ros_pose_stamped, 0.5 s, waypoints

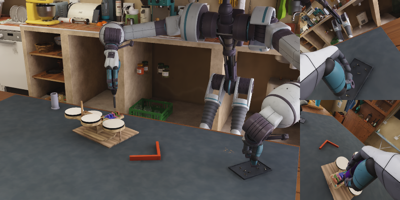R 618 -407 982, 3 2 -100, 93 37 4, 24, tips 22 36 153, 33 79 154, 9 81 154. L 731 305 789, -4 2 -100, 91 41 -3, 0, tips 24 -45 133, 27 -72 136, 9 -54 93. Base. Camera 2017 472 1547, -84 -41 -37, -44 90 0
right_pose: {position: {x: 0.6181, y: -0.4068, z: 0.9818}, orientation: {x: 0.563, y: 0.826, z: 0.017, w: 0.007}}
right_gripper: {position: 0.0244}
right_thumb: {thumb_x: 0.0219, thumb_y: 0.0356, thumb_z: 0.1532}
right_index: {index_x: 0.0334, index_y: 0.0793, index_z: 0.1543}
right_middle: {middle_x: 0.0089, middle_y: 0.0814, middle_z: 0.1542}
left_pose: {position: {x: 0.7308, y: 0.3050, z: 0.7888}, orientation: {x: -0.544, y: -0.839, z: 0.002, w: 0.023}}
left_gripper: {position: 0.0000}
left_thumb: {thumb_x: 0.0242, thumb_y: -0.0447, thumb_z: 0.1330}
left_index: {index_x: 0.0269, index_y: -0.0718, index_z: 0.1355}
left_middle: {middle_x: 0.0090, middle_y: -0.0539, middle_z: 0.0928}
base: {forward: 0.0000, left: 0.0000, turn_left: 0.000}

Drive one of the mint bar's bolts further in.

right_pose: {position: {x: 0.6200, y: -0.4041, z: 0.9834}, orientation: {x: 0.794, y: 0.607, z: 0.014, w: 0.018}}
right_gripper: {position: 0.0089}
right_thumb: {thumb_x: 0.0232, thumb_y: 0.0556, thumb_z: 0.1472}
right_index: {index_x: 0.0320, index_y: 0.0722, index_z: 0.1524}
right_middle: {middle_x: 0.0085, middle_y: 0.0684, middle_z: 0.1492}
left_pose: {position: {x: 0.7307, y: 0.3049, z: 0.7888}, orientation: {x: -0.544, y: -0.839, z: 0.002, w: 0.023}}
left_middle: {middle_x: 0.0089, middle_y: -0.0546, middle_z: 0.0922}
base: {forward: -0.0001, left: -0.0001, turn_left: 0.000}
